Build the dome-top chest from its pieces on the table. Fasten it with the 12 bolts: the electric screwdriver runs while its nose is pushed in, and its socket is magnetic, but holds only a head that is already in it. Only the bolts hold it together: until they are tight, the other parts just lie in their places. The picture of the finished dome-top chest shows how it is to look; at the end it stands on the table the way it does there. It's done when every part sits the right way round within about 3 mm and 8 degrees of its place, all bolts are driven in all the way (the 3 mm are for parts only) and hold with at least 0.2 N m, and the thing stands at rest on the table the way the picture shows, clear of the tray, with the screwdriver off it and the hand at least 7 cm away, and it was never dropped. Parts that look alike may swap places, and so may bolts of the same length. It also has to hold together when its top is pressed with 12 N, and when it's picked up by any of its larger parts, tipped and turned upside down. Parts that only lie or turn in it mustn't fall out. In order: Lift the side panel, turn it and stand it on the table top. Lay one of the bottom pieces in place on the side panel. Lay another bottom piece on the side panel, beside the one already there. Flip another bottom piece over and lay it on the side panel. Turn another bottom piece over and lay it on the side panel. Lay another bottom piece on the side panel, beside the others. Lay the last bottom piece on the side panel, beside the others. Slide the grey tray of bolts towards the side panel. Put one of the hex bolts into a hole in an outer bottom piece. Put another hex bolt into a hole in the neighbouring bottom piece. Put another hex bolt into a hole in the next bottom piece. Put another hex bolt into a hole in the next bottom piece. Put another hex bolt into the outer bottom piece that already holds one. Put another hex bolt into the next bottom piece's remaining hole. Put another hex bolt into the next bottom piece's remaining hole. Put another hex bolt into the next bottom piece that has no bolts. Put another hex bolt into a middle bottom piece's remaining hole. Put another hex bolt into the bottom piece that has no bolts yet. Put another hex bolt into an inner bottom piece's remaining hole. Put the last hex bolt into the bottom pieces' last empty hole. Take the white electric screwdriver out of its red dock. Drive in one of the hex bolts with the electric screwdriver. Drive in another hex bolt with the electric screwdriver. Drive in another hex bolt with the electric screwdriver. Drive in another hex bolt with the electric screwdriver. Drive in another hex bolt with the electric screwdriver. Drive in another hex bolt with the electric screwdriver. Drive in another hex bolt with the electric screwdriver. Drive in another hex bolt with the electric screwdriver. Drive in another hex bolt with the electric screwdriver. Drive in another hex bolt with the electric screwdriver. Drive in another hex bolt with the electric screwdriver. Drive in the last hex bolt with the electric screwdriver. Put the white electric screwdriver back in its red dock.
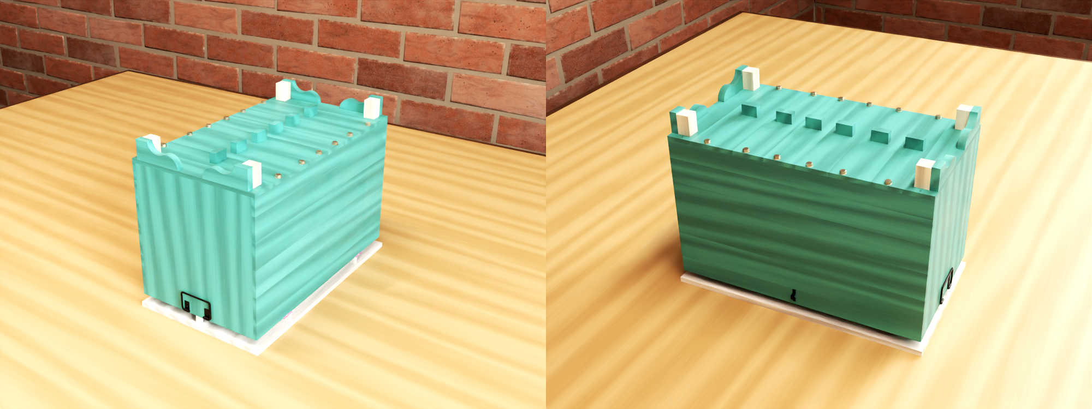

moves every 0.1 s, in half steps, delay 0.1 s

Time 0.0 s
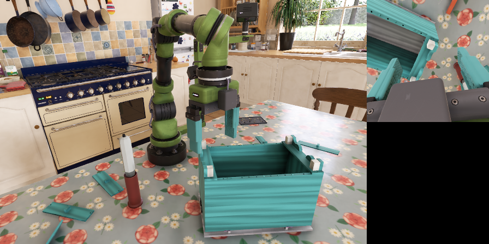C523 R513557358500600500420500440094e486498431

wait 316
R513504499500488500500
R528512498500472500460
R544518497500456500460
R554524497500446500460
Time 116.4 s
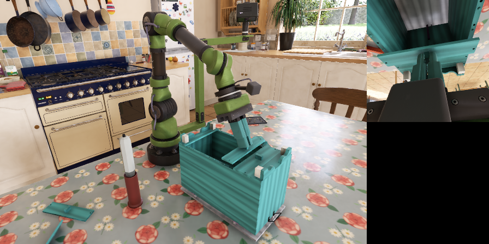C523 R537573381528591470573500568007e477492455

R500516500
R500512500
R501506498
R502504497
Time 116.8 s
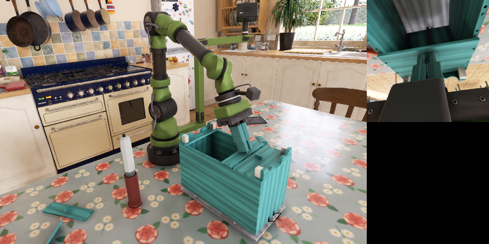C523 R537576381528591470573500568007e478492454

R501504498
R500504500
R500504500
hold
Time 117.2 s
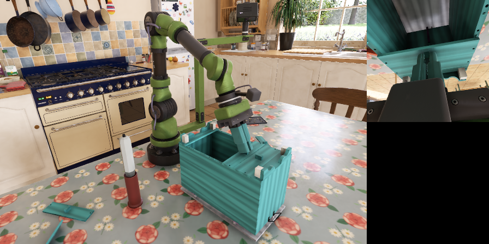C523 R538576380529591470573500568007e478492454

R500504500
hold
hold
R500504500
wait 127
R500504500500500500514
R500504500500500500507
hold
hold
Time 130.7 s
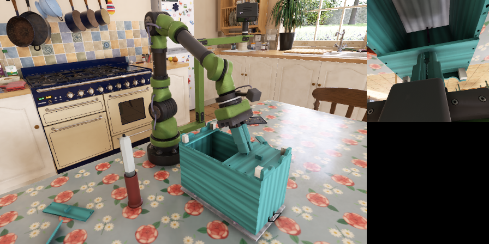C523 R538577380529591470573500568007e478492454

hold
hold
hold
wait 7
R500488500
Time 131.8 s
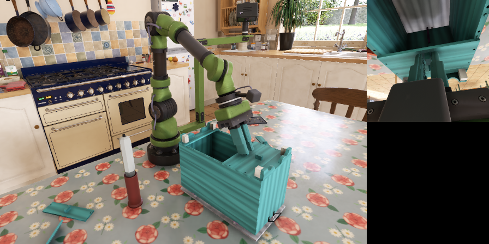C523 R538577380528591470573500568014e478492453

R500466500500500500540
R509446509502496507540
R519436521505488514540
R534448538509478521540
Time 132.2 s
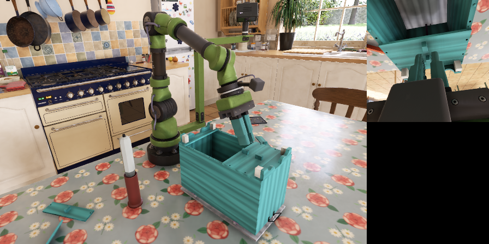C523 R539569382526592471572501570014e477492455

R548474553514470532540
R557498564513468539530
R561512569512468541500
R559522568513468539500
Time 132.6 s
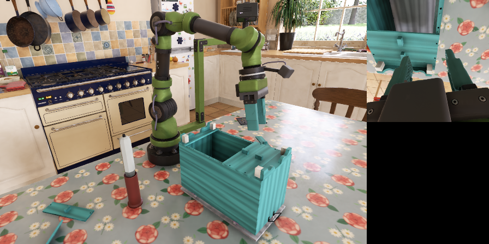C523 R549564394508598483554511584058e484493451

R559528565513468539500
R559534565513470539500
R556540566512470538500
R552548565510470537500
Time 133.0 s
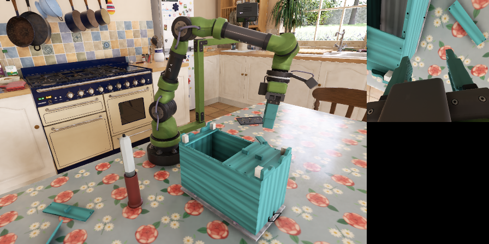C523 R563572410478597491526515596058e506500445

R548552563510470537500
R547556561511470535500
R545558560510470534500
R543562559511472533500
